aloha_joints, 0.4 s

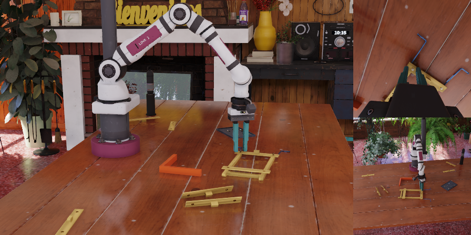R joints -2 47 95 -11 44 -122, 436 13 28, 0 0 -100, 93 37 0, 20. Camera 556 -1611 514, -20 95 -23, 98 20 -1
[-0.030, 0.819, 1.657, -0.200, 0.774, -2.127, 0.25]

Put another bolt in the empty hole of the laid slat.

[-0.030, 0.824, 1.657, -0.199, 0.769, -2.126, 0.18]
